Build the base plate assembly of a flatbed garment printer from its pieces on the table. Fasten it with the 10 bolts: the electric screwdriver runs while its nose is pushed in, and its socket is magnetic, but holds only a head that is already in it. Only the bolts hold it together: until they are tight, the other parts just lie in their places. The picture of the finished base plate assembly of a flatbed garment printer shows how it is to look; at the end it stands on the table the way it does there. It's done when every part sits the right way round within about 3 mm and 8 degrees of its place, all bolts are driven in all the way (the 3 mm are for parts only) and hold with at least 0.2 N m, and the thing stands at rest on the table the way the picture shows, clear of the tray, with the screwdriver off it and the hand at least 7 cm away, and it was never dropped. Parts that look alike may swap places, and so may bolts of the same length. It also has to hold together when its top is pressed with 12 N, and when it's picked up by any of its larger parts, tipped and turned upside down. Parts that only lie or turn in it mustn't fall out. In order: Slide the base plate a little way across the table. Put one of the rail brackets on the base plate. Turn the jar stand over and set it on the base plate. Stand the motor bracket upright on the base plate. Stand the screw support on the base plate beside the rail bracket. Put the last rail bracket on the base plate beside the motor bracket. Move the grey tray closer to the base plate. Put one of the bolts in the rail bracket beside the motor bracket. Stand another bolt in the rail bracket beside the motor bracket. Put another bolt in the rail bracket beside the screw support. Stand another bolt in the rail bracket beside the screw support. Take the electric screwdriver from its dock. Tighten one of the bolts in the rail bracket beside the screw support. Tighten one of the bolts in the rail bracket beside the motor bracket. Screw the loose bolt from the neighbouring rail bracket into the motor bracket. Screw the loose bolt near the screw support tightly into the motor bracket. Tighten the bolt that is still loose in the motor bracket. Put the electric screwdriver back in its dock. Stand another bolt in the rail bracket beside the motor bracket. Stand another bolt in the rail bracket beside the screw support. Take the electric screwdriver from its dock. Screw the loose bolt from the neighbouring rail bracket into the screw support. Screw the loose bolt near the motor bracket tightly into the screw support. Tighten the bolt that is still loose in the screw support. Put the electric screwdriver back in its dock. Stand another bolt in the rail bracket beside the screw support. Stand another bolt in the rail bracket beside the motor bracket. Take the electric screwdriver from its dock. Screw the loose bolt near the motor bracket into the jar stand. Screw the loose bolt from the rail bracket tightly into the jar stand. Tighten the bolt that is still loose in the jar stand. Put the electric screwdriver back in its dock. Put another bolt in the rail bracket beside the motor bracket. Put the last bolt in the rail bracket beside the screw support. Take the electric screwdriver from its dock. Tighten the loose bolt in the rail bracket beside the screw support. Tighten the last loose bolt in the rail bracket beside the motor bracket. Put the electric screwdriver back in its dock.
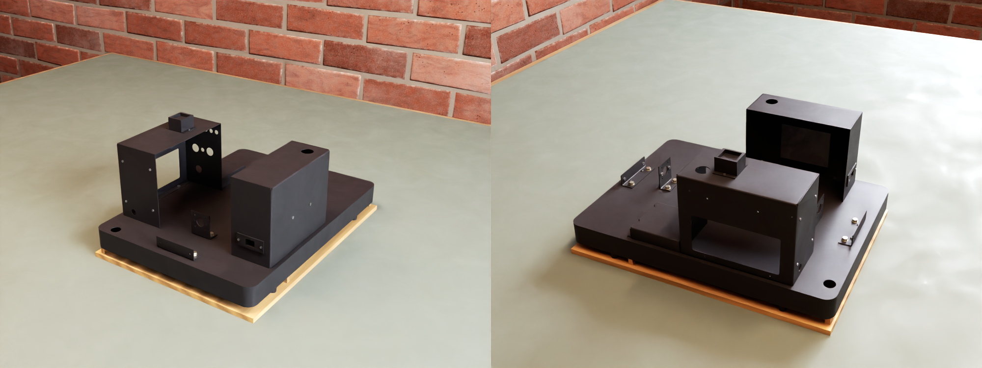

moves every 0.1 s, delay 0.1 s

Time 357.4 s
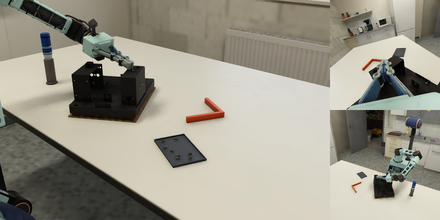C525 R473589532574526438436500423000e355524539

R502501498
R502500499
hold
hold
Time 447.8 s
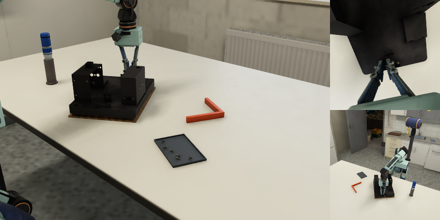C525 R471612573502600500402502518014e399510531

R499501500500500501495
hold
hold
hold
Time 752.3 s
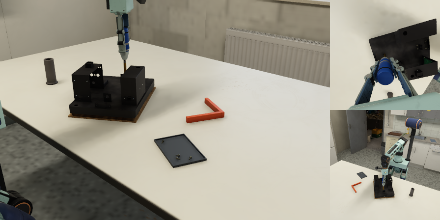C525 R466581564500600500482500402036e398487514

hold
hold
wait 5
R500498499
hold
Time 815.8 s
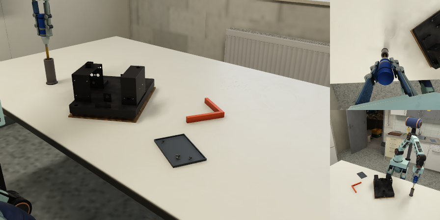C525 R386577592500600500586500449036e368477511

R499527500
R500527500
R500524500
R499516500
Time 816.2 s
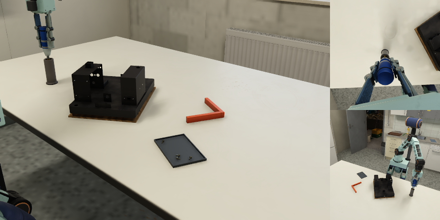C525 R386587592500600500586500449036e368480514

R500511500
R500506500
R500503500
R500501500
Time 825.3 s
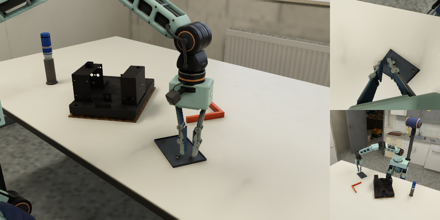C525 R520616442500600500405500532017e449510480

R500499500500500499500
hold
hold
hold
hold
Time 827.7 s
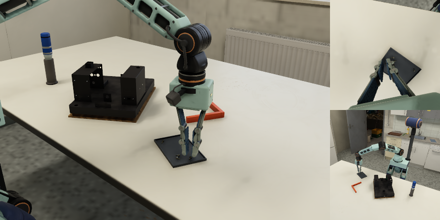C525 R521618445501600500406501533012e449511481

R503510506500501500500
R501508503
R500505501
R500502500
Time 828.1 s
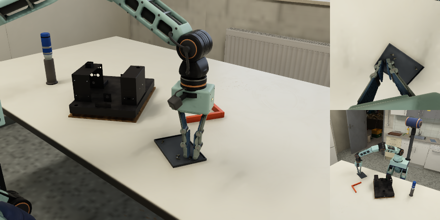C525 R521622447500600500406500534012e450513482

hold
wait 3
R500501500500500500494
hold
hold
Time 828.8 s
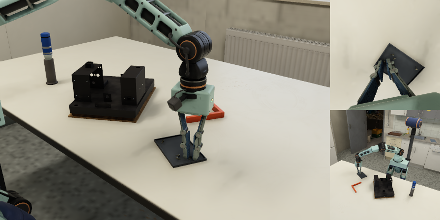C525 R521622447500600500406500534007e450513482

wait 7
R500499500
R500496500
R500490501
R498484503500498500500
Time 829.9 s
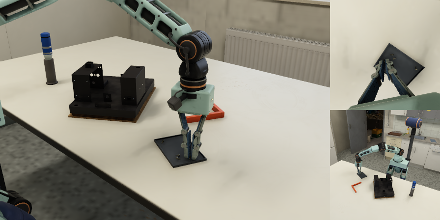C525 R521621448500600500406500534006e450512482

R495479507500496500500e491488508
R491476515500493500500
R488476524500489500500
R485478530500486500500
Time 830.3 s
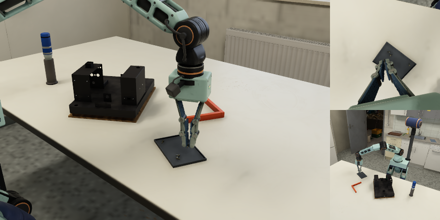C525 R518611452501600500404501526007e444504487

R482479534500484501500
R480480537500482501500
R479481536500482501500
R479481536500482501500
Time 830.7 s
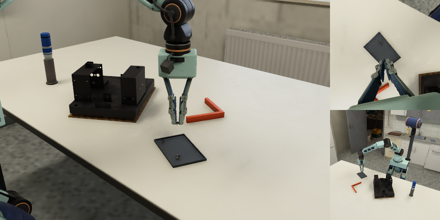C525 R510602467501600500400501501007e433494493

R479481536500482501500
R478482537500482501500
R478482537500482500500
R478482538500482500500e474485509
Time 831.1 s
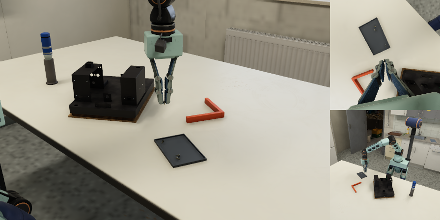C525 R500593485501600500404501470006e420485497

R478483539500481501500
R480486539500481501500
R481488538500482501500
R478490540500481501500
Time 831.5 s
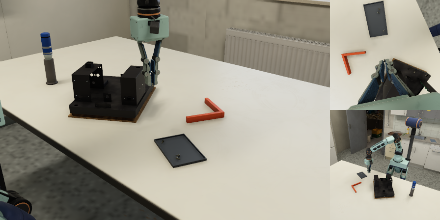C525 R491587500501600500415501448006e410480500

R477493540500481500500
R477497539500481500500
R477500538500482501500
R481501533501485501500
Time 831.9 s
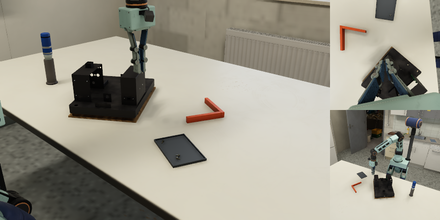C525 R480585520501600499436500423007e402477502

R485502527501487501500
R490502519500491500500
R494501511500495500500
hold
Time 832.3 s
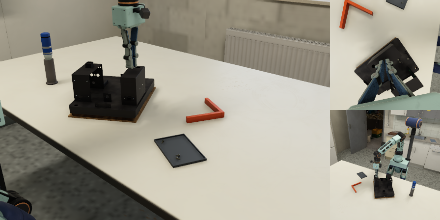C525 R475585528501600500447500415007e400477503

hold
hold
hold
hold
hold
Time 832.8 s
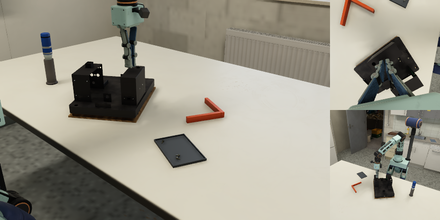C525 R475585529500600500448500415007e400477503

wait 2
R500501501
R500503501
R500506501
R500508501
R500508501
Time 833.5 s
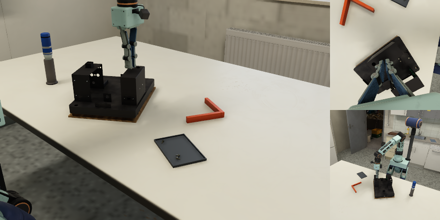C525 R475587529500600500448500415007e401478504

R500506501
R500503500
hold
hold
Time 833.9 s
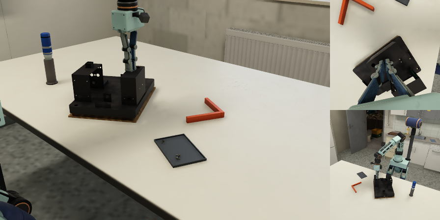C525 R475589529501600500448500415006e401478504

hold
hold
R500501500500500500506
hold
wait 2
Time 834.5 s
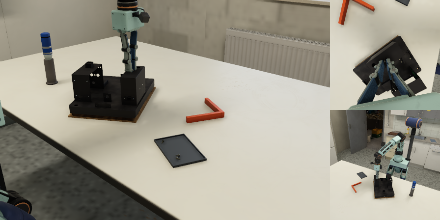C525 R475589530501600500448501415012e401478504

hold
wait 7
R499499500
R499496499498501498500
R499494500497501495500
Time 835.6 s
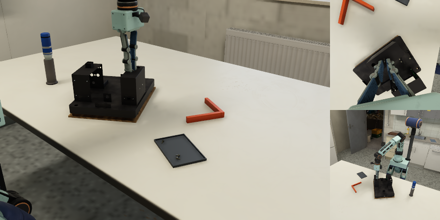C525 R475588529502600499447500415013e400478504

R499493501494501491503e478498509
R499494501492502487500
R498497501489502484496
R498499501487503481500
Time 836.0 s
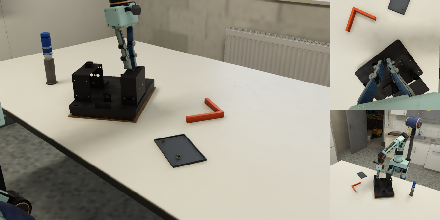C525 R474586529519597488445500416013e388478509

R498500503486503480500
R498500503485503479500
R499500502485503479500
R499501502485503480500
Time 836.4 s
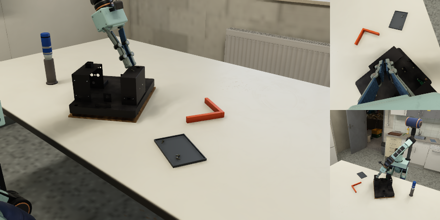C525 R473586531549580465441500419008e369489523

R499501502485503480500
R498501503485502480503
R498501503485502480492
R498502502485503481500
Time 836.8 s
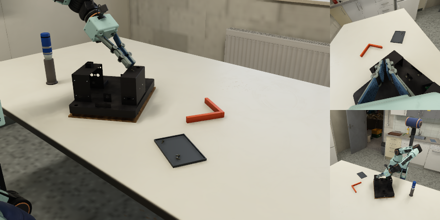C525 R473586532565557450439501421009e353512535

R499503501486503482500
R499503501488502485500
R500502500490502489500
R500501499494501493500
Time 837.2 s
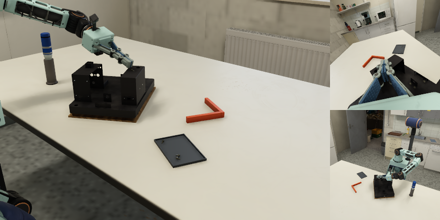C525 R472587532573530439436501423000e347535539

R500501499497500497500
hold
hold
R500500500500500500500
hold
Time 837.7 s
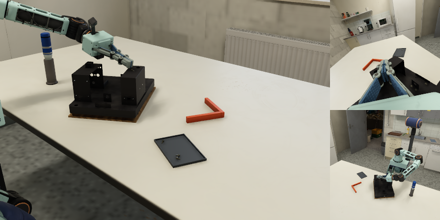C525 R472587532574527438436500423000e346538540

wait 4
R500501500
R500502500
R501504499
R502505499
R502505498
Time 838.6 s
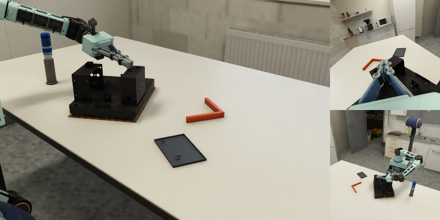C525 R473589532574527438436500423000e347539540

R502503498
R502501497
hold
R501500498
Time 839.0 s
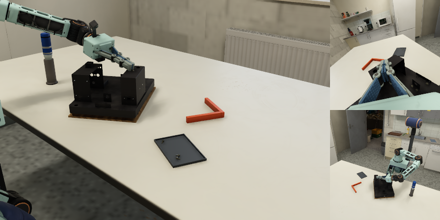C525 R473589531574527438436500423000e347540540

hold
hold
hold
hold
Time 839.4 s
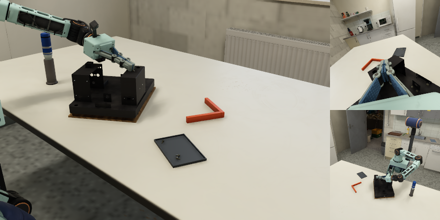C525 R474589531574527438436500423000e347540540

hold
R500499501
R499499502
R498499502
R499499501
R500499500500500500514
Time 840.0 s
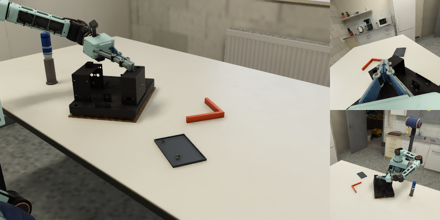C525 R473589531574527438436500423000e347540540

R500500500500500500513
hold
hold
hold
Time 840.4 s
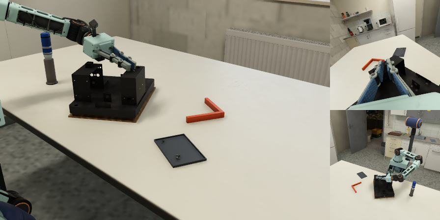C525 R473589531574527438436500423013e347540540

R501500500
R502500499
R503499498
R503499497
hold
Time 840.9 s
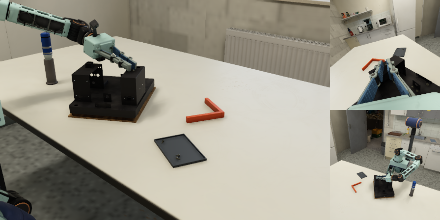C525 R474589531574527438436500423013e347539540

hold
hold
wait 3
R500500499
hold
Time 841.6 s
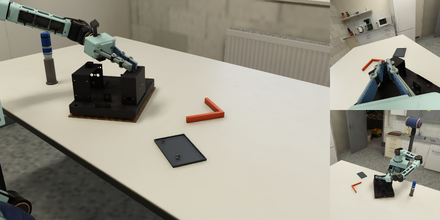C525 R474589530574527438436500423013e347539540

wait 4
R501500500
hold
R501500500
hold
hold
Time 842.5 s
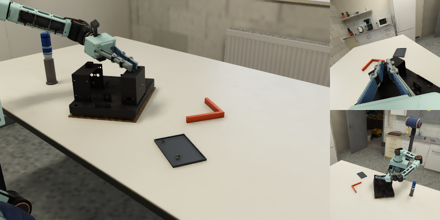C525 R475589530574527438436500423013e348539540

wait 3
R500501500
R500503500e500506500
R500503500
hold
hold
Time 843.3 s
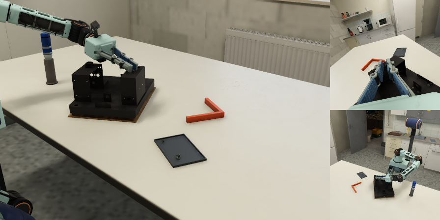C525 R475589530574527438436500423013e347541540

hold
hold
hold
hold
hold
R500501500
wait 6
R500501500500500500494
R500501500500500500494
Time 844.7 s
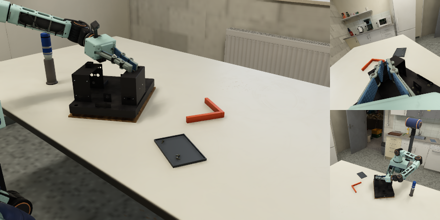C525 R475590530574526438436500423009e347541540

R500501501500500500491
hold
hold
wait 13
R500499500501501501500
